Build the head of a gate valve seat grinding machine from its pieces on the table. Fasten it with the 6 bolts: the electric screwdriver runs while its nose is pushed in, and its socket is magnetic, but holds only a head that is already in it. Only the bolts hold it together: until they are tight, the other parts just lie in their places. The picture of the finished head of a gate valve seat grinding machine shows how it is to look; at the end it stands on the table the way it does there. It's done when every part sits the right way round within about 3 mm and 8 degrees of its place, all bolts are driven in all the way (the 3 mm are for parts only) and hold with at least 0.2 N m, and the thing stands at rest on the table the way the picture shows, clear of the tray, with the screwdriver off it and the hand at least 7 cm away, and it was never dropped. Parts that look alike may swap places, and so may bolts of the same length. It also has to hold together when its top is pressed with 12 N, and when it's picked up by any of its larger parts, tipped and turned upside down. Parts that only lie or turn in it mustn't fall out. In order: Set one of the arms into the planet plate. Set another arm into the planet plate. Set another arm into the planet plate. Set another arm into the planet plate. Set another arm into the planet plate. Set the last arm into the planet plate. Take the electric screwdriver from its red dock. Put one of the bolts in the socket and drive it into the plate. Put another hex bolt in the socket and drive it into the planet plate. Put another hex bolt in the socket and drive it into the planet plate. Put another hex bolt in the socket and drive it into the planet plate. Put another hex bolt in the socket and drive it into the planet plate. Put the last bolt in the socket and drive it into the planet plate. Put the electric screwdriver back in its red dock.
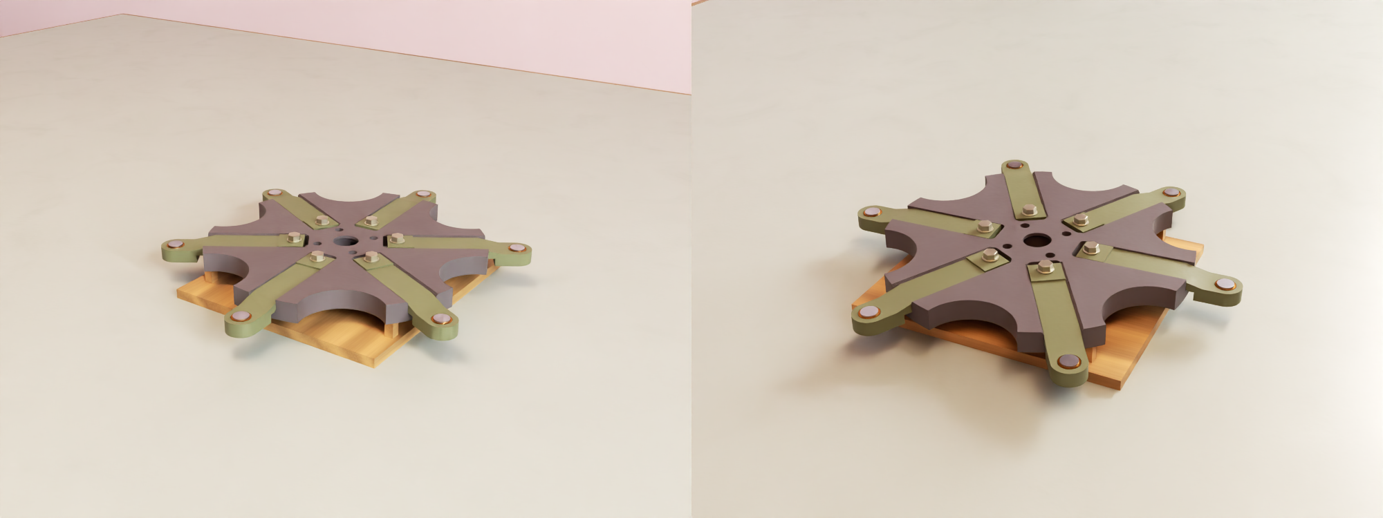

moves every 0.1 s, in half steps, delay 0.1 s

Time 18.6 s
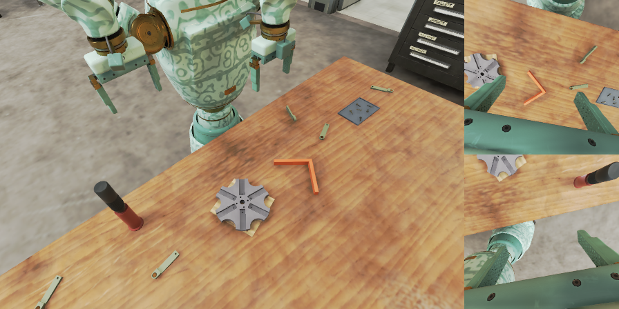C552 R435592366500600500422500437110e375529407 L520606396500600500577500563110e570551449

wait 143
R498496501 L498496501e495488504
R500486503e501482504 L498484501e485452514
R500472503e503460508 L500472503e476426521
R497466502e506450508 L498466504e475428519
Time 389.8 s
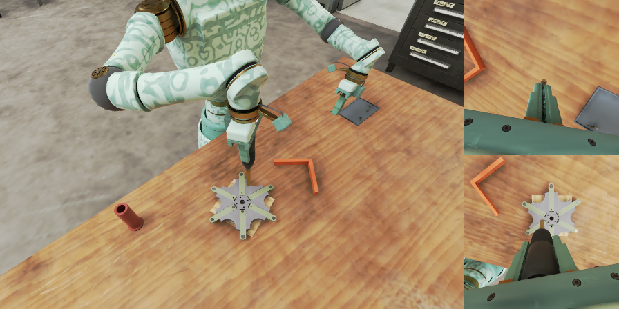C552 R502618344503600498462500407035e429576356 L581660414469592475559539571003e593624499

R535450592502542499500 L410480445496454548500e465532481
R534454587500540500500 L410480445499456548500
R527468572500532500500 L410482445503458550500
R518482554502524499500 L412484446504460552500
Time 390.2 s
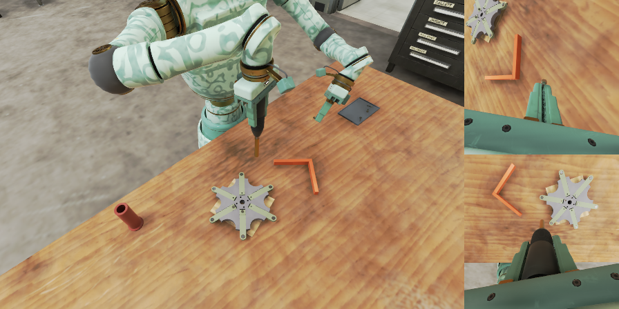C552 R509609362503600497436499423035e436566356 L562656402449577460515553583003e587630495

R511494534503516500500 L410486445505464554500e444542480
R505500516 L410488448507466555500
R502500506500502500500 L413490448511468557500
L416492448514472558500
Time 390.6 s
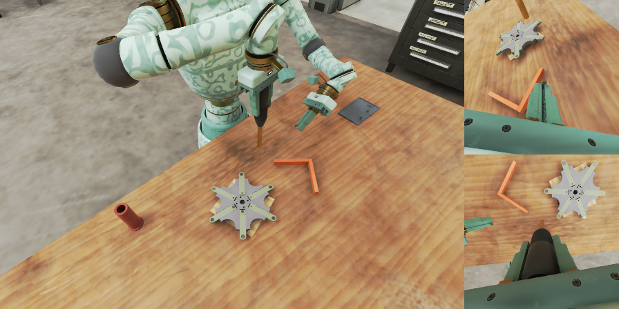C552 R511608368502600498429500430035e439562357 L543653390434555449471545585003e576638490

L414492450514476558500
L414494450514478558500e421526472
L421496452513482553500
L431500455511488544500
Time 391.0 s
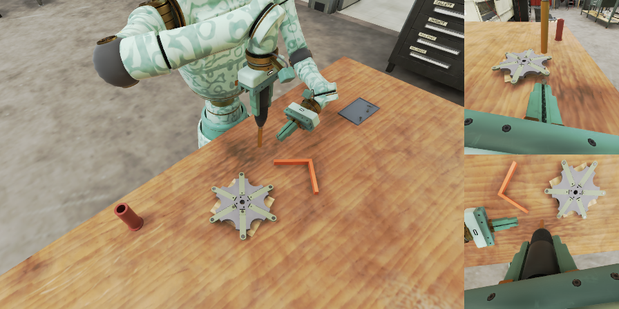C552 R511608368502600498429500430035e439562357 L525651379425530441443516581003e562643483

L446502465507492530500
L461504475505494516500
L474504482502498506500
L484502489
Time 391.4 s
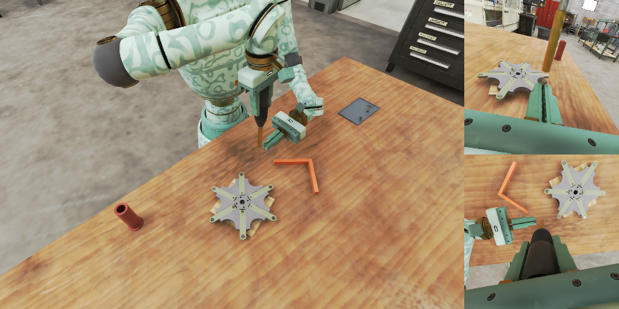C552 R511608368502600498429500430035e439562357 L514652371423518438437500578003e551645478

L492502496500500500500
L498500501
hold
hold
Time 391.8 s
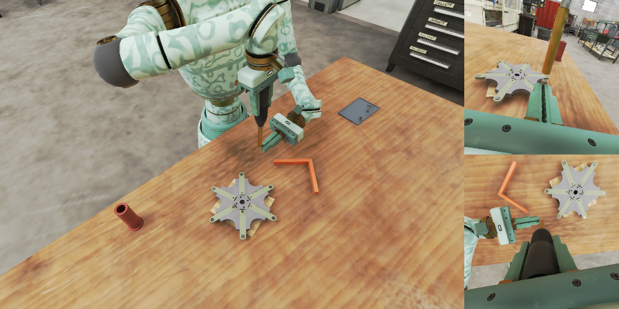C552 R511608368502600498429500430035e439562357 L513652370423518439438500578003e549644476

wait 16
L496498498
L492498496
L490498493
L487496492
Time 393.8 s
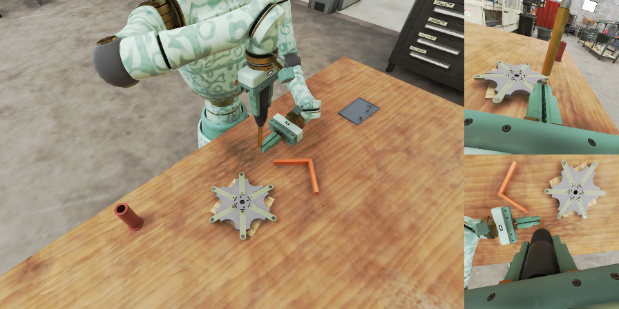C552 R511608368502600498429500430035e439562357 L512652369423518439438500578003e549644476

L489496496
L496494498
L500492500
L501488502
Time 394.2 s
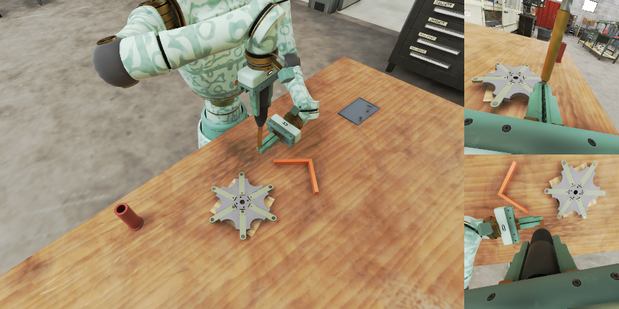C552 R511608368502600498429500430035e439562357 L510651368423518439438500578003e548644475

L500488503
R498498501 L498486501
L500484500
L500484500
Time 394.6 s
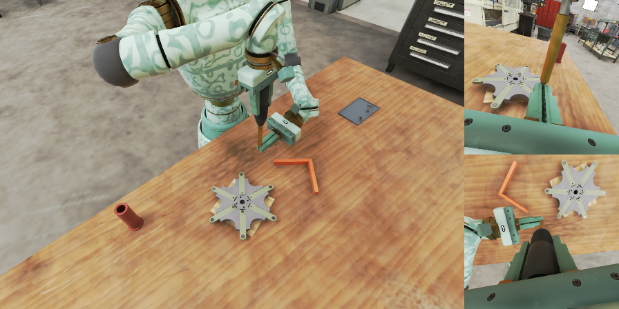C552 R511608368502600498429500430035e439562357 L510650368423519439437500578003e549643475

L500484500
hold
L498488501
hold
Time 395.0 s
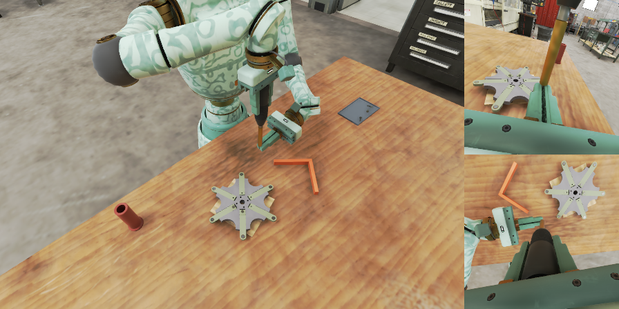C552 R511607368502600497429500430035e439561357 L510648368423519439438500578002e550643474

L498498501
L501504502
L501504502
hold
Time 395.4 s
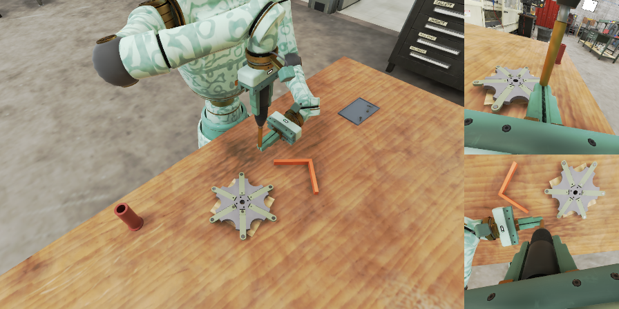C552 R511608368502600497429500430035e439561357 L510649368423518439438500578002e549643474

hold
hold
hold
L498498501
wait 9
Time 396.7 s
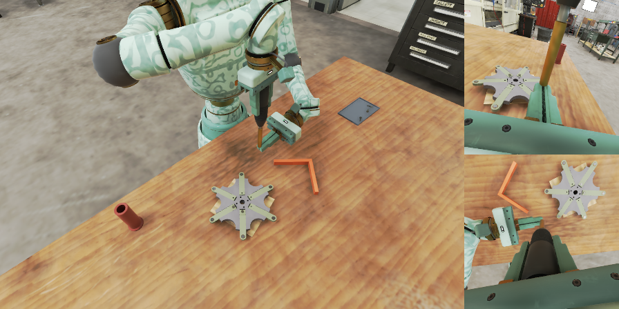C552 R511608368502600497429500430035e439562357 L510649368423518439438500578002e549643474

hold
hold
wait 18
L500498500500500500515
L500500500498500501513
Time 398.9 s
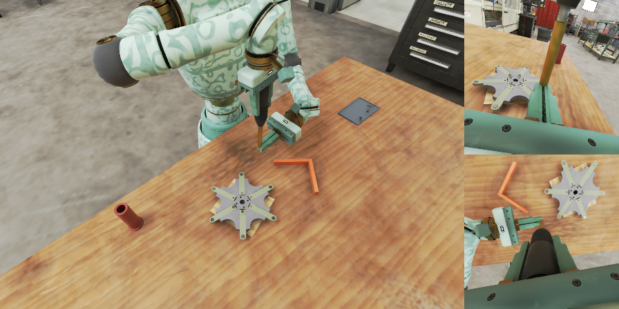C552 R511608368502600497429500430035e439562357 L510649368423518439438500578002e549643474

hold
L500502503500500500500
L502500506
L511498512
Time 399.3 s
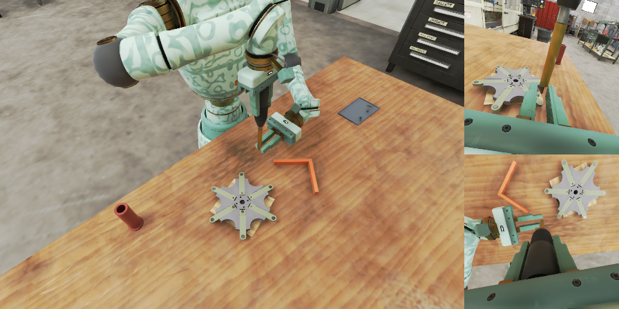C552 R511608368502600498429500430035e439562357 L510649368423518439438500578015e549643474

R496498495 L523496520496502495500e511506514
R489502486 L536496528492504489500
R475510471 L545498533485506476500
R462518453 L552496536476510465500
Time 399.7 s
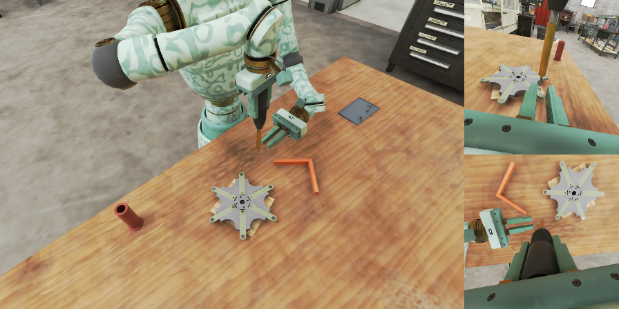C552 R510609367502600498429500430035e438563357 L515649372423519439439505579015e552644478

R450526437 L555496536470514457500
R440530425 L554498535465518451500
R438534422 L554498535465520447500
R442534426 L553498533465522447500e536490518
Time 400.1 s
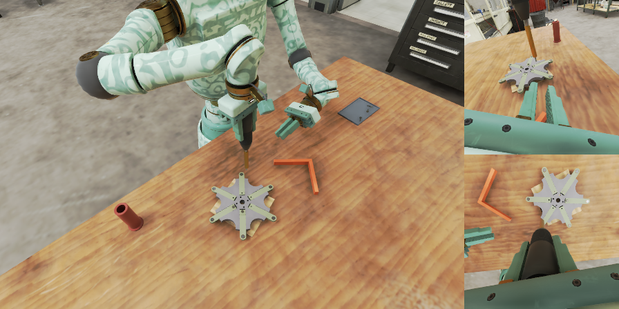C552 R498616351502600498429500430035e427569357 L528648381426532441457544579015e561644484

R451534439 L554500532466526448503
R462532453499500498500 L554500532466528448500
R478530471 L554498535467530450496
R490524490 L552498536467532450500
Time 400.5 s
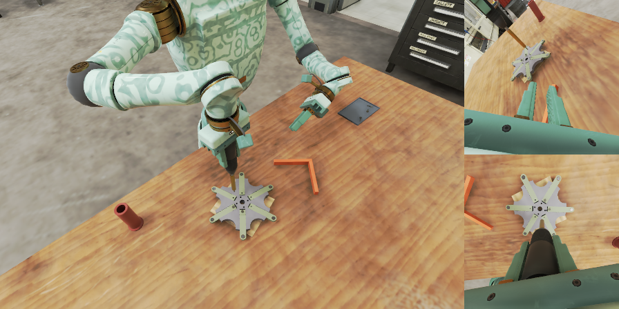C552 R489624339503600498429501430035e418574358 L540648388430546445495574568018e569641487

R497518500 L554500535468534451500e531486514
R501510502 L555502533469536453500
R501504502 L553502533471536452500
L553502533472538453500
